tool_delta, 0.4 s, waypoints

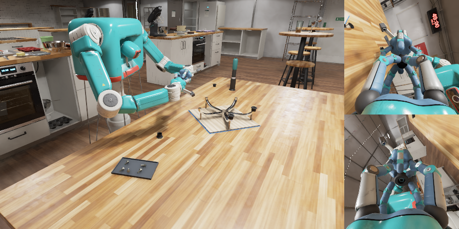R 49 324 1171, 23 0 97, -90 38 21, 50, tips 0 -31 123, 32 0 123, 0 32 123, -32 0 124. L 54 321 1190, -23 0 -97, 38 -92 -9, 16, tips 0 12 122, 11 0 122, 0 -18 122, -19 0 122. Base. Camera 512, 0 41 91, 100 0 0

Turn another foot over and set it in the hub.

R500500500500500500484t500510500i492500500m500492500r511500499 L500500500500500500485t500493496i490498494m498515492r518498491 B500500500
